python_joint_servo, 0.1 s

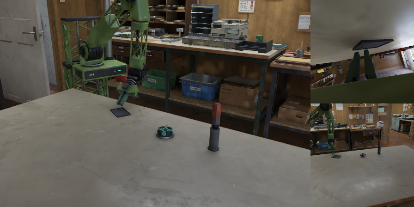R joints -6 51 137 -117 58 8, 696 -122 26, 37 -73 -58, 89 46 0, 12. Torso joints 607. Base. Camera 2041 -807 599, -77 53 -35, 57 82 0
arm.servo_j([-0.101, 0.885, 2.392, -2.036, 1.011, 0.144])
arm.gripper.move(0.012)
torso.move(0.607)
base.move(0.000, 0.000, 0.000)

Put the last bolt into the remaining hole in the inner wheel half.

arm.servo_j([-0.095, 0.886, 2.383, -2.025, 1.007, 0.136])
